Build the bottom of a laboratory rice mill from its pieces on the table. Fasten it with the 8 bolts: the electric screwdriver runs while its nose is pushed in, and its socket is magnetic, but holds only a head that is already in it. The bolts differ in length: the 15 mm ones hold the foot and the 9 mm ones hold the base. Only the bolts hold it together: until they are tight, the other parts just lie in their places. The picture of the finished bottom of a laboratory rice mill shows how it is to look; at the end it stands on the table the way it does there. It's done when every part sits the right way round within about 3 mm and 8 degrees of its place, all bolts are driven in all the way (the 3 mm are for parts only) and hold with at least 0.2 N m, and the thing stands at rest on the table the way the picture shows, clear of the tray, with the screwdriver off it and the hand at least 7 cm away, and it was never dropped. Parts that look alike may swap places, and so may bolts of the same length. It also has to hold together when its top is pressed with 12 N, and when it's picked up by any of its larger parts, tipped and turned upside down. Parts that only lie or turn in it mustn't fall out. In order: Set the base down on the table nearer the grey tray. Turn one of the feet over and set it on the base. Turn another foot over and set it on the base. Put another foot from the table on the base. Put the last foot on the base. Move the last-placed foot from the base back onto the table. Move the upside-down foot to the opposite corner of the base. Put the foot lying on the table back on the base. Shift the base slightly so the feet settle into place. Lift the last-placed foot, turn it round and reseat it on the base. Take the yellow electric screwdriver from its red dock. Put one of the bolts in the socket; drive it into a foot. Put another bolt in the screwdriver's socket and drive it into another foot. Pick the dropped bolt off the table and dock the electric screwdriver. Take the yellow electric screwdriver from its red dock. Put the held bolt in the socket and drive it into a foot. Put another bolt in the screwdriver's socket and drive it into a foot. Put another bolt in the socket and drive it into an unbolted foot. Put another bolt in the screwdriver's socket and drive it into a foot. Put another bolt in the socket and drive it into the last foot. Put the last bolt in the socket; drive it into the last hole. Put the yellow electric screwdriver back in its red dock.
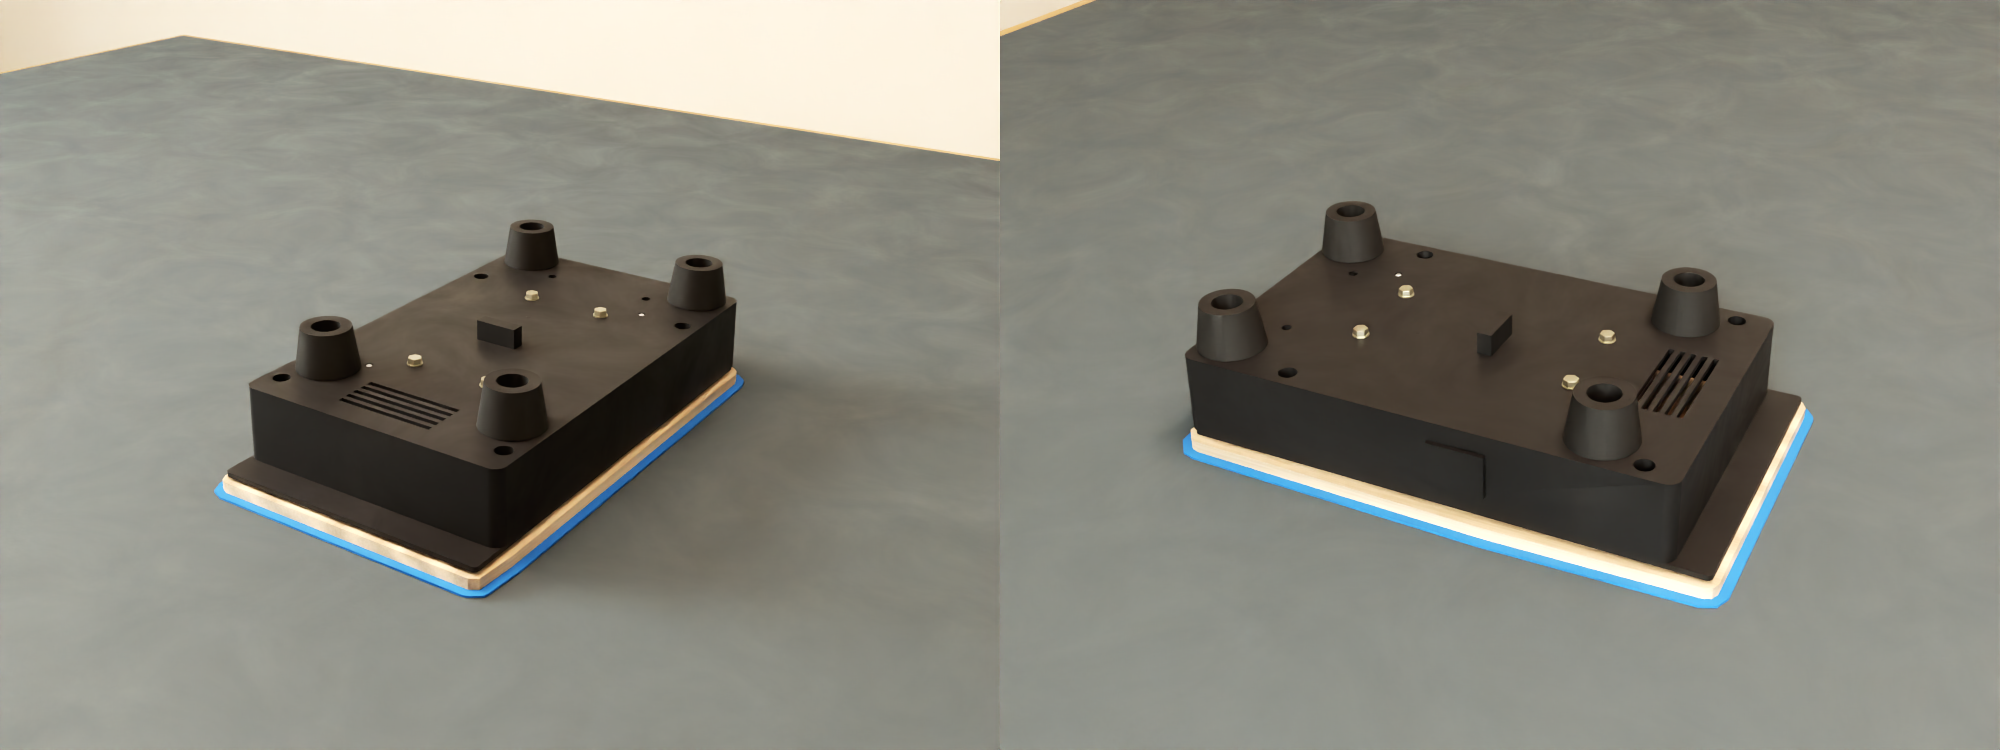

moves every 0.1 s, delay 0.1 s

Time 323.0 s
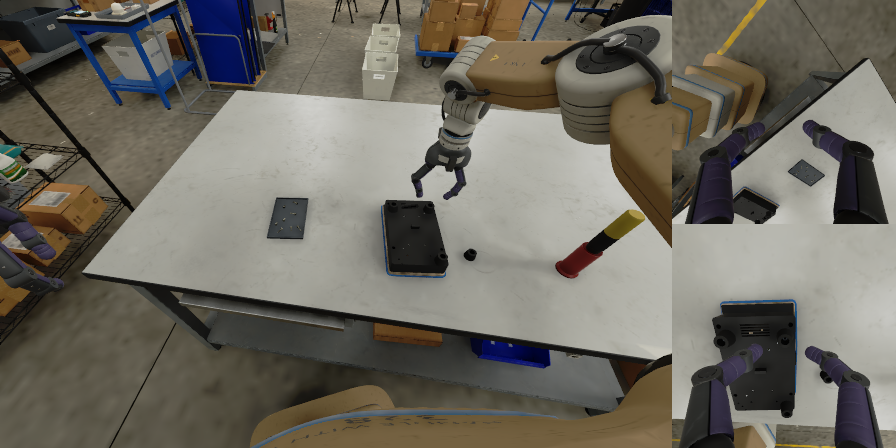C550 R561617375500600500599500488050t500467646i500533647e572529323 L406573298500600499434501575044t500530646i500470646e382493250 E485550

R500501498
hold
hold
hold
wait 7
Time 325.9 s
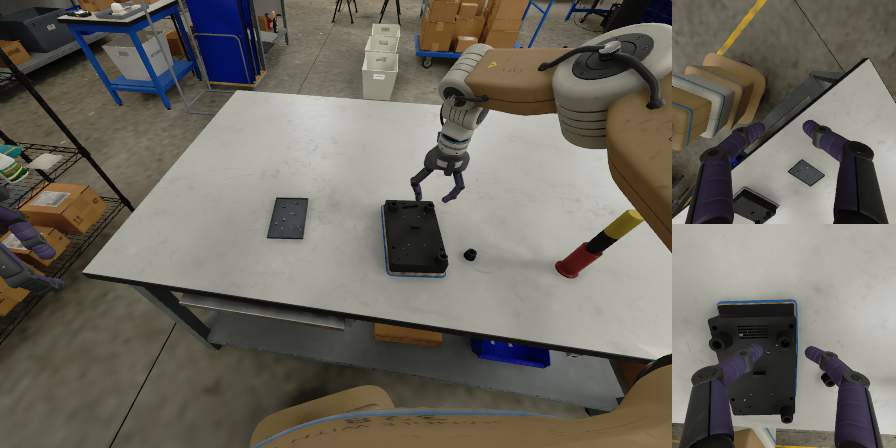C550 R561620375500600501599500488048t500467646i500532647e572530323 L406573298500600499434501575044t500530646i500470646e382493250 E485550

R502510497t500508499i500489498
R501509498i500493499
R501508498t500507499i500492499
R501507498t500498501i500505502
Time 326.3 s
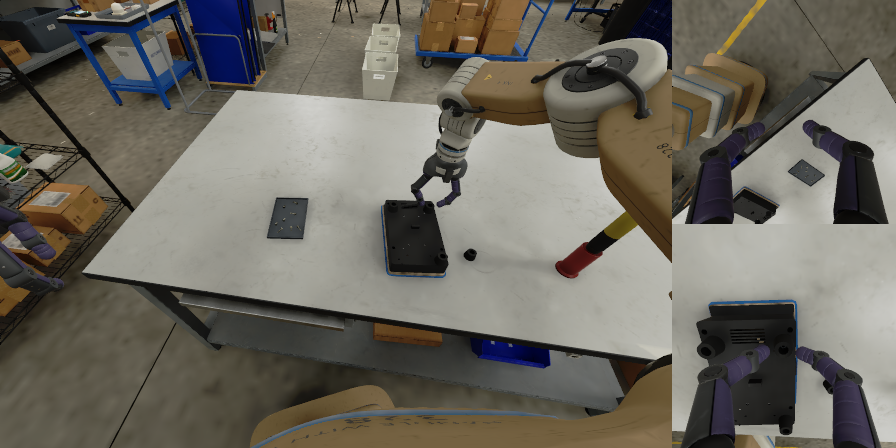C550 R561624375500600500599500488030t500475645i500521645e572533323 L406573298500600499434501575044t500530646i500470646e382493250 E485550

R500504498
R500502498
hold
Ri500501500
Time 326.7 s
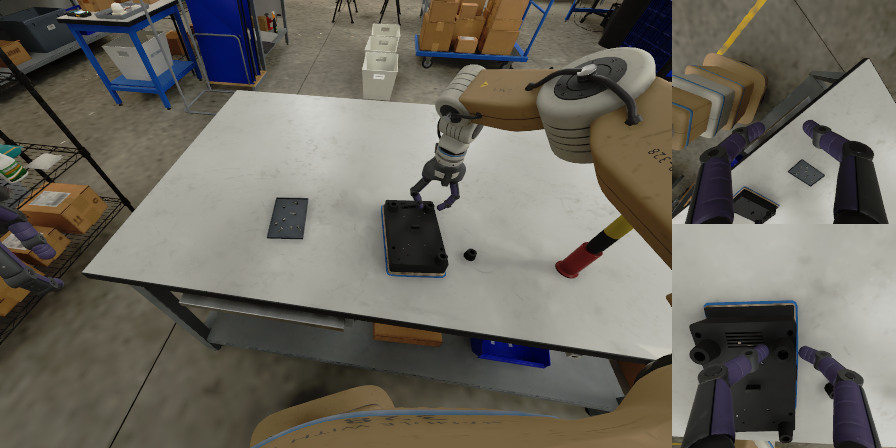C550 R561627375500600500599500488035t500474646i500526647e571535323 L406573298500600499434501575044t500530646i500470646e382493250 E485550

Rt500502500i500498500
Rt500505500i500495500
hold
Rt500505500i500495500
Rt500505500i500495500
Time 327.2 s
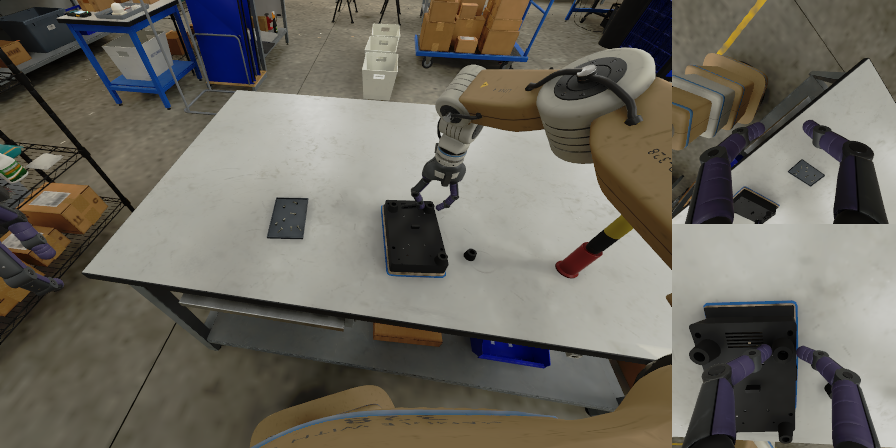C550 R561627375500600501599500488027t500478646i500522647e571535323 L406573298500600499434501575044t500530646i500470646e382493250 E485550

Rt500505500i500495500
Rt500499500i500495500
Rt500502499i500498499
Rt500506498i500494497
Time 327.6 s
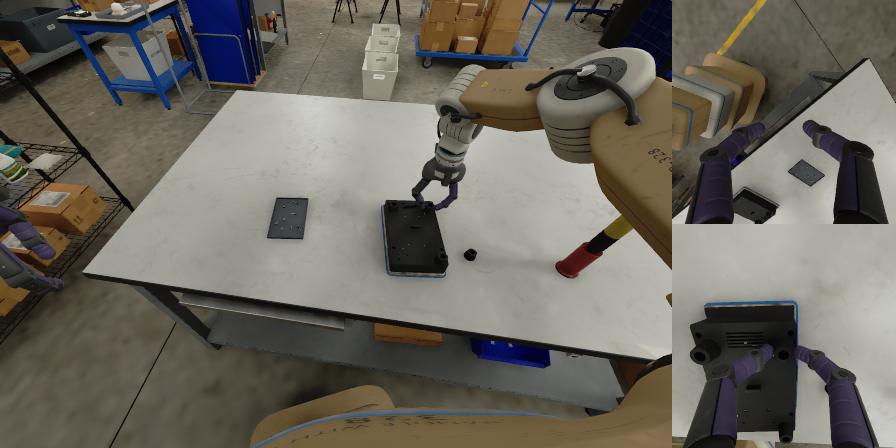C550 R561627375500600501599500488022t500479646i500518647e572535323 L406573298500600499434501575044t500530646i500470646e382493250 E485550

Rt500510497i500490496
hold
R500497498
Ri500490496
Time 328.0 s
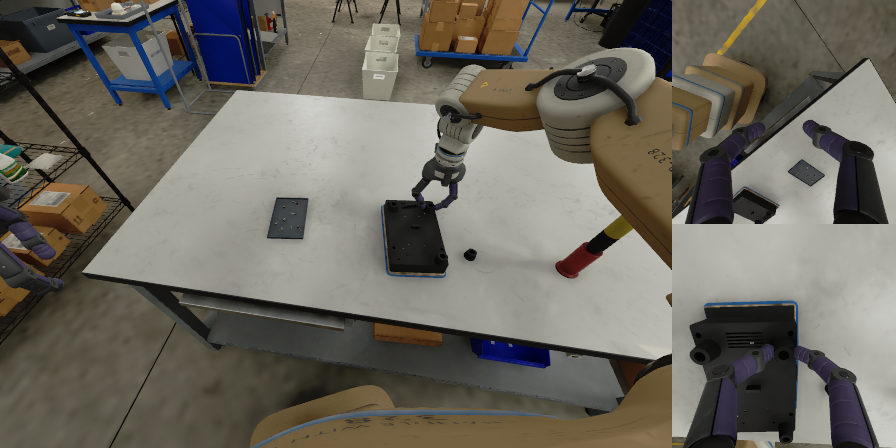C550 R561627375500600501599501488020t500481646i500517646e572535323 L406573298500600499434501575044t500530646i500470646e382493250 E485550

R500496497
R501494497
R500492498
R500491498
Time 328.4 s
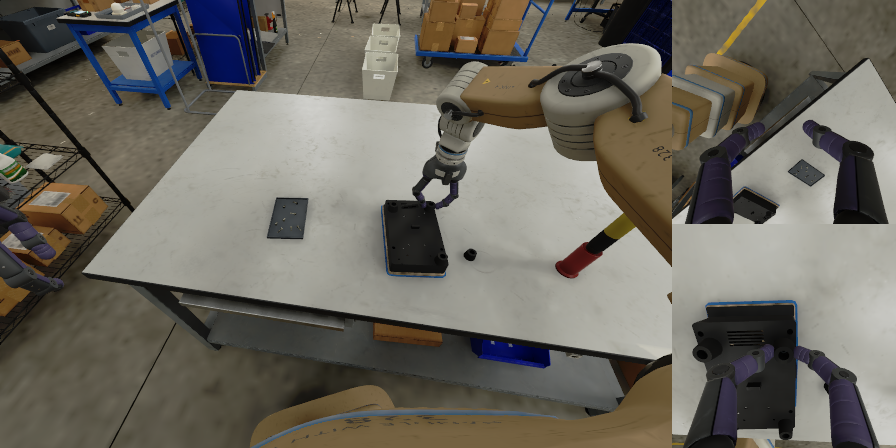C550 R561625375500600501599500488019t500481646i500518646e572534323 L406573298500600499434501575044t500530646i500470646e382493250 E485550

R500488497
R501484497
R501487497i500490497
hold
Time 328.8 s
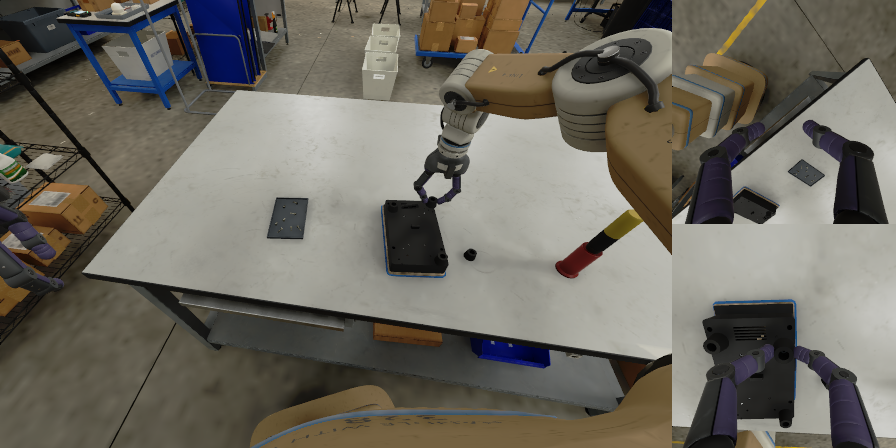C550 R561620375500600501599501488019t500481646i500518646e573531323 L406573298500600499434501575044t500530646i500470646e382493250 E485550

hold
hold
hold
Ri500489496
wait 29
Ri500489497
hold
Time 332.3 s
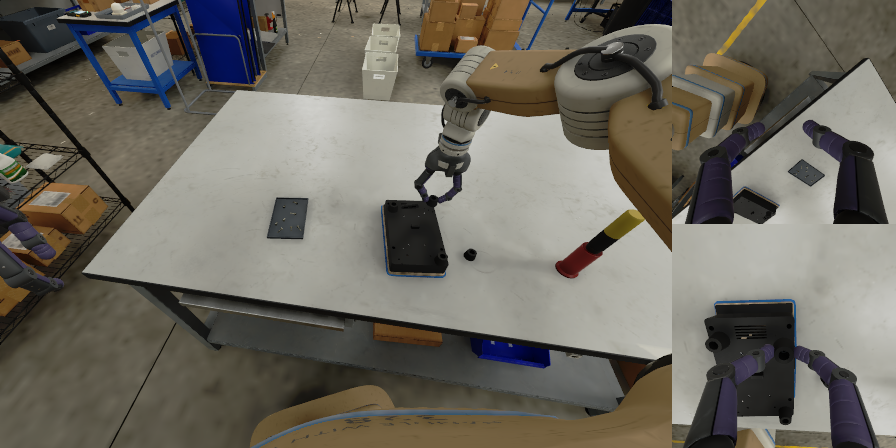C550 R561620375500600501599500488020t500482646i500518646e573530323 L406573298500600499434501575044t500530646i500470646e382493250 E485550

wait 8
Ri500489496
hold
hold
hold
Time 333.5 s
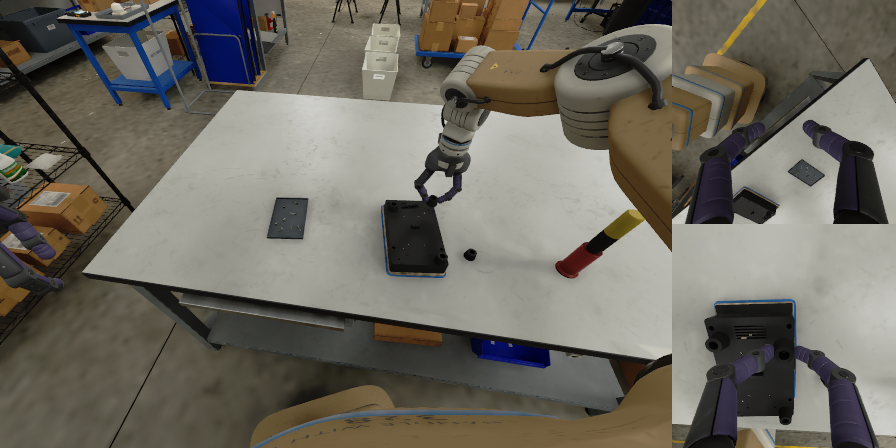C550 R561620375500600501599500488019t500482646i500518646e573530323 L406573298500600499434501575044t500530646i500470646e382493250 E485550

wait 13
R500496498500501500500e495506501
R500493497500502500500
R498491494500508500500
R496489491500516500500
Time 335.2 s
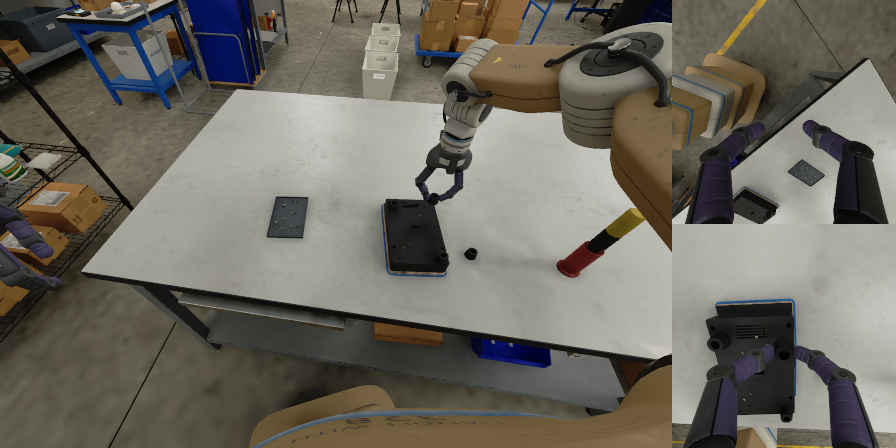C550 R561618374500600501599500485019t500482646i500518646e573530323 L406572298500600499434501575044t500530646i500470646e382492250 E485550

R494492489500524500500
R493496487499530500500
R491498485499533500500
R491498484500534500500e506499499
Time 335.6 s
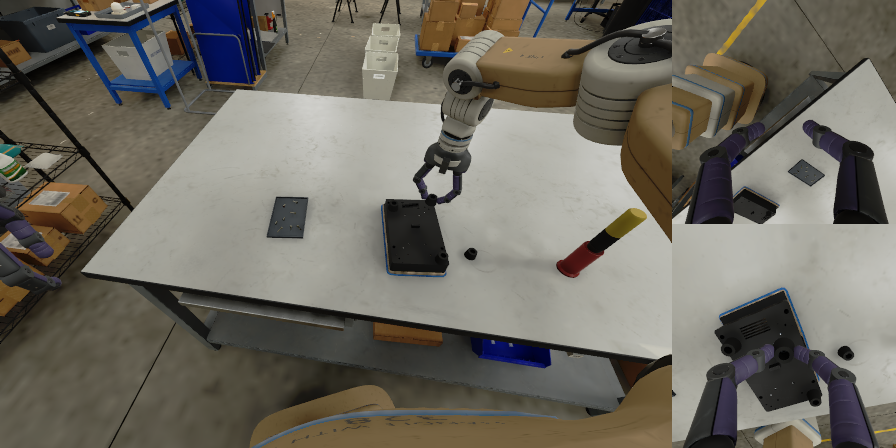C550 R558615370500600500586500449019t500482646i500518646e577529322 L406572298500600499434501575044t500530646i500470646e382492250 E485550

R491498484500535500500e506495499 Le501500503
R492499484499535500500
R492500484499535500500e503499499
R491496487500535501500
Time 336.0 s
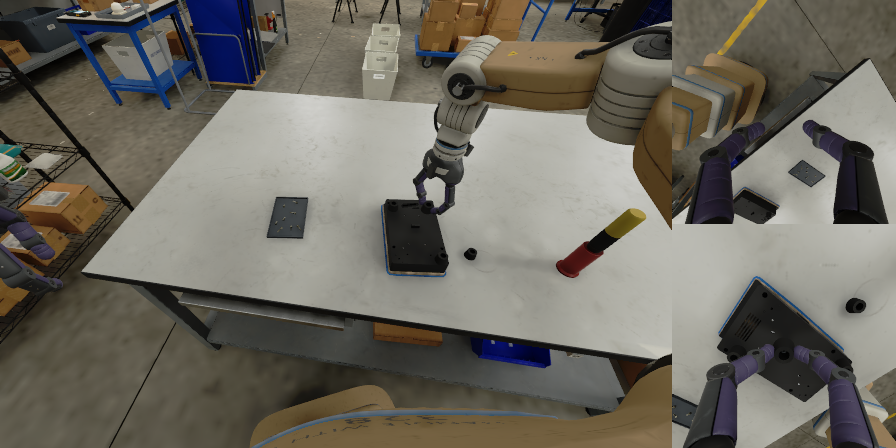C550 R554615364500600500550500414019t500482646i500518646e581528321 L406573298500600499434501575044t500530646i500470646e382492250 E485550

R492498485500535500500e501496499
R491498485499535500500
R491499485499536500500e499497500
R491499485499535500500
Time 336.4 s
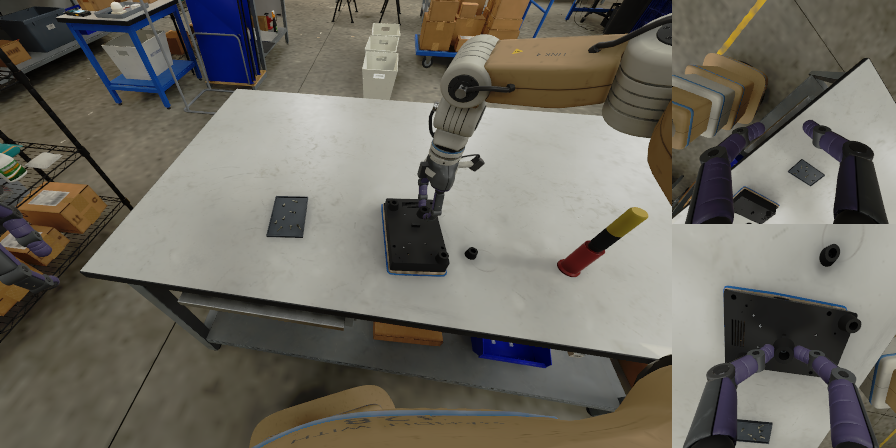C550 R551614359500600500501500400019t500482646i500518646e583525321 L406572298500600499434501575044t500530646i500470646e383492250 E485550

R492498485500535500500e501497500
R493498486500535501500
R492498486500534501500e500498500
R492499485499534500500e498496500
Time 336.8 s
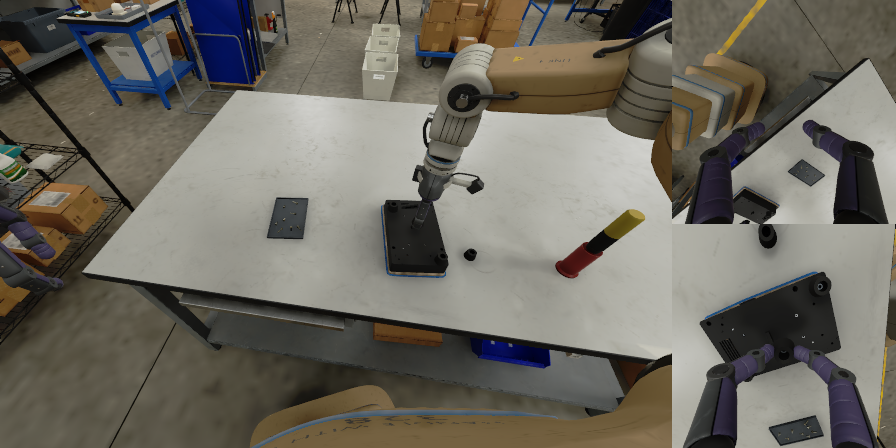C550 R547616353500600500451500413019t500482646i500518646e585526320 L406573298500600499434501575044t500530646i500470646e382492251 E485550

R491497486500535500500
R492497486500536500500e498498500
R492497486500535501500
R492498486499535501500e498500501
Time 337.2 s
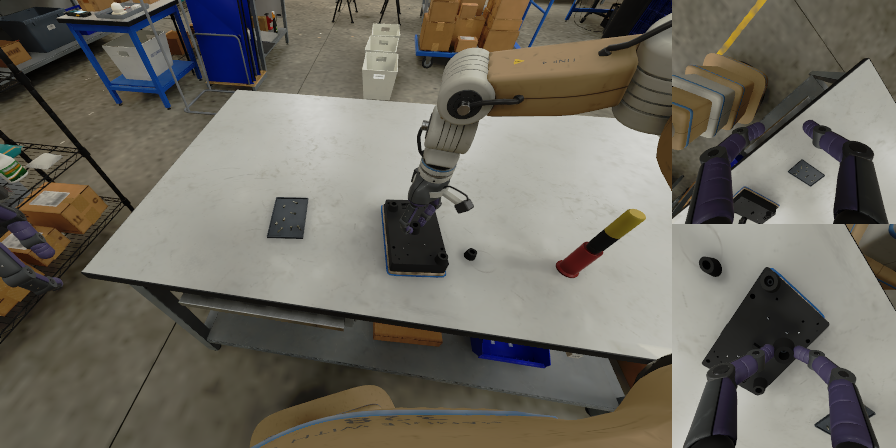C550 R544615348500600501414500449019t500482646i500518646e585524320 L406573298500600499434501575044t500530646i500470646e382493250 E485550

R492498486499535500500
R491497486500535500500e495496500
R492499486500535500500
R492498486500534500500e496499501
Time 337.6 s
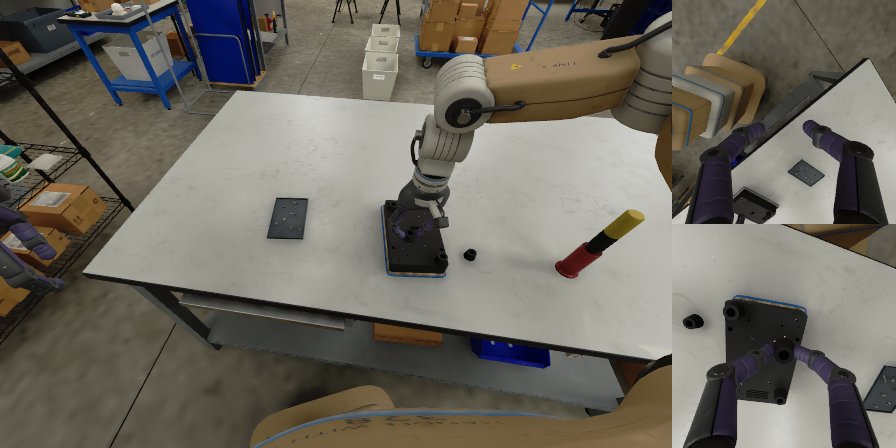C550 R540614342500600500400500499019t500482646i500518646e584523320 L406573298500600499434501575044t500530646i500470646e382492251 E485550

R492498487500532501500e494495501
R493502487500530500500
R495507490499523500500
R497511494500514501500
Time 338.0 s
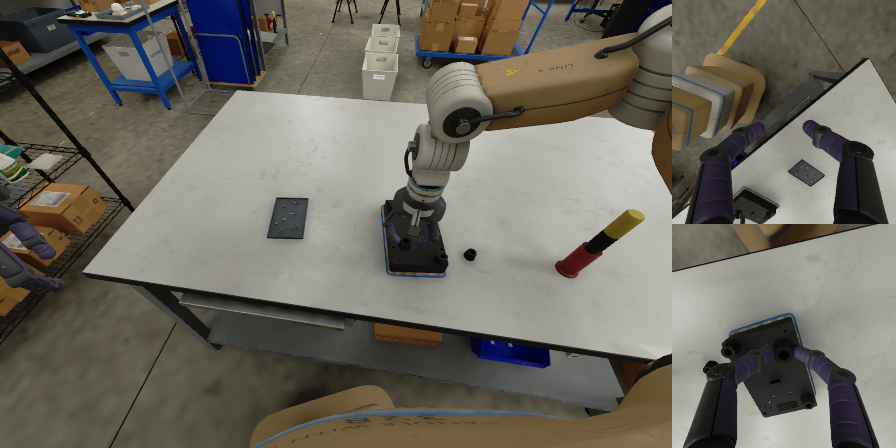C550 R537616337500600501410500543019t500482646i500518646e583523320 L406573298500600499434501575044t500530646i500470646e382493251 E485550

R499515496500506501500
R500516498500502500500
R500513499
R500509499
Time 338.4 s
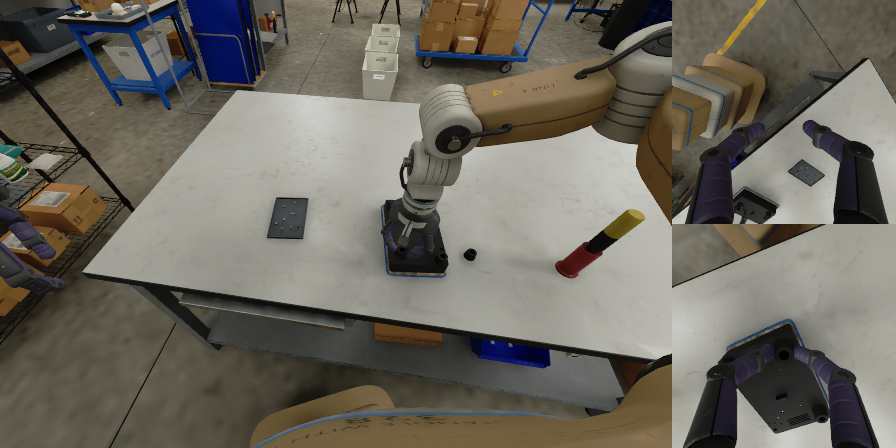C550 R536622336500600500414500551019t500482646i500518646e582528321 L406573298500600499434501575044t500530646i500470646e382493251 E485550

R501504499
hold
hold
hold
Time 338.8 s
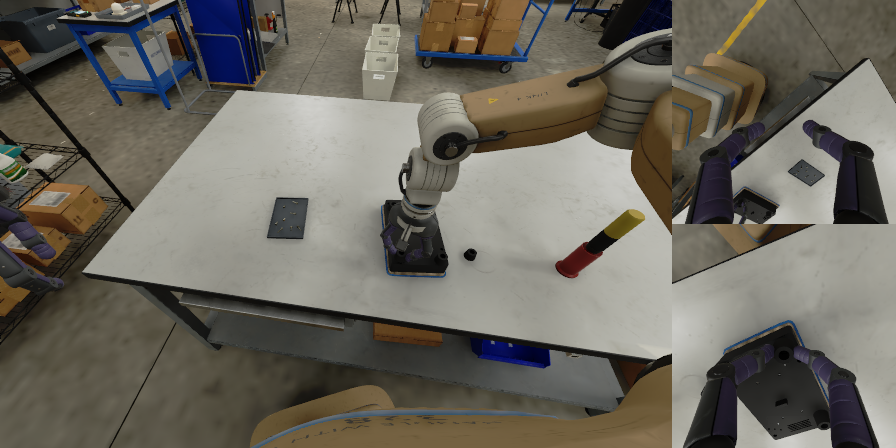C550 R536624336500600500414500551019t500482646i500518646e582530321 L406573298500600499434501575044t500530646i500470646e382493251 E485550

R500499499
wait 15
R500500499t500506498i500490497
R500502499i500491497
R500502499500500501500t500505498i500492497
R501502499i500493497
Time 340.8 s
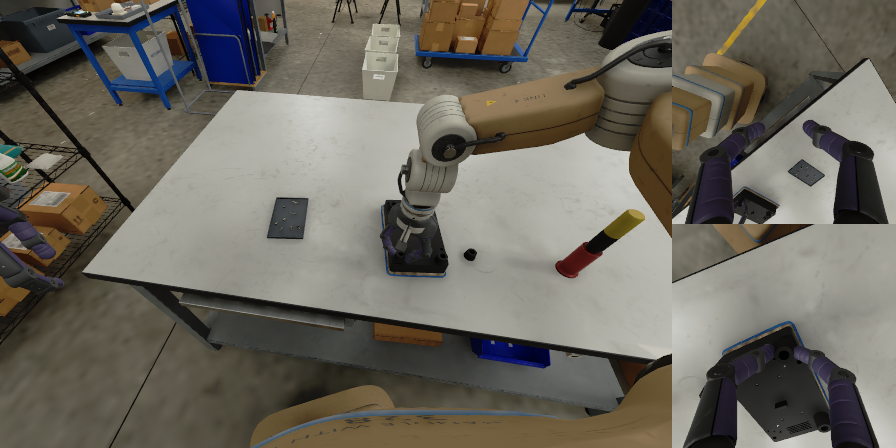C550 R536625336500600500414500551020t500482646i500518646e581530322 L406573298500600499434501575044t500530646i500470646e382493251 E485550

R501502499i500493498
R500501499t500504499
R500501499
R500501499i500493498
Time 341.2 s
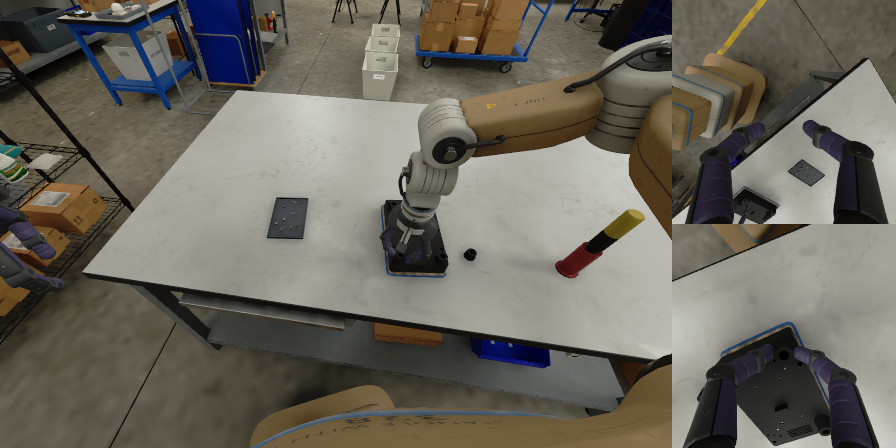C550 R536627336499600500414499551020t500481646i500518646e582531322 L406573298500600499434501575044t500530646i500470646e382493251 E485550

R500499499i500494498
Rt500504499i500494498
Rt500504499
hold
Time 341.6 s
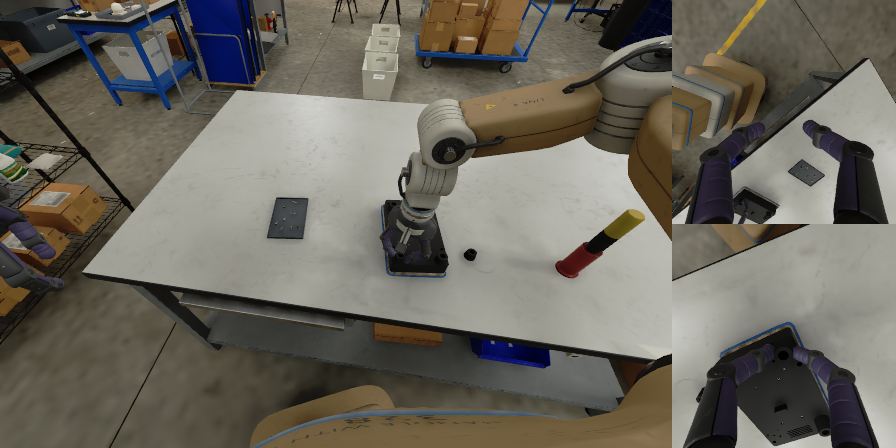C550 R536627336499600500414499551017t500482646i500516646e582531322 L406573298500600499434501575044t500530646i500470646e382493251 E485550

hold
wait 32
Ri500495499
hold
hold
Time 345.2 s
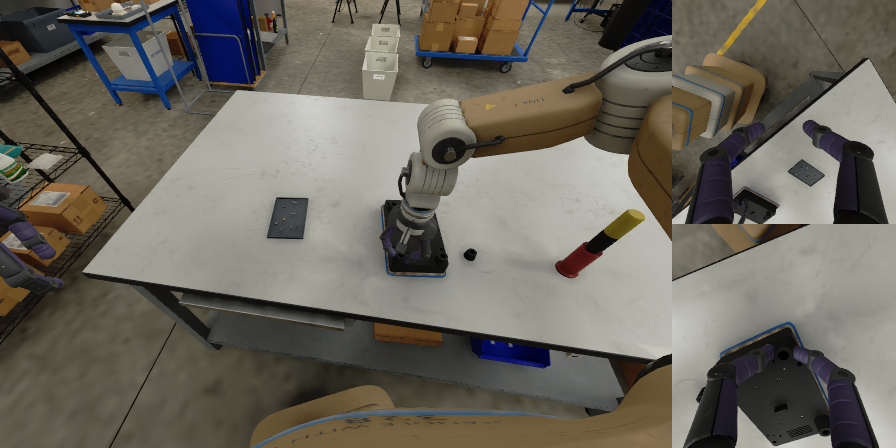C550 R536627336499600500414499551017t500482646i500516646e582531322 L406573298500600499434501575044t500530646i500470646e382493251 E485550

Rt500505498i500494498
hold
hold
Rt500504499
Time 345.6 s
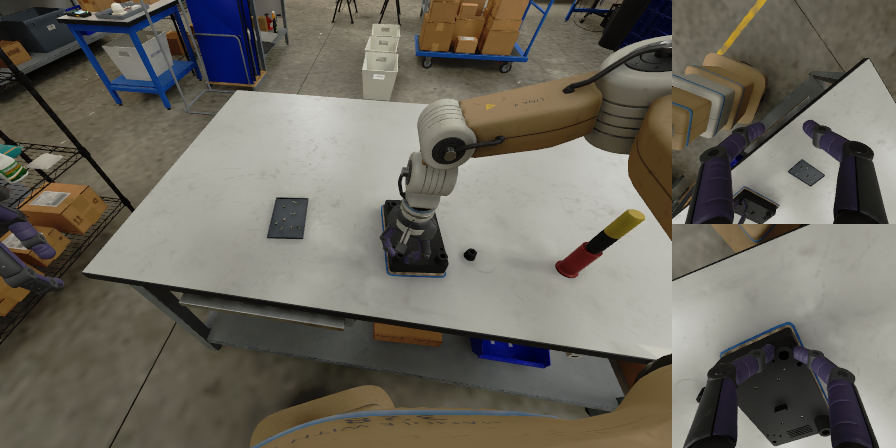C550 R536627336499600500414499551017t500483646i500517646e582531322 L406573298500600499434501575044t500530646i500470646e382493251 E485550

hold
hold
hold
hold
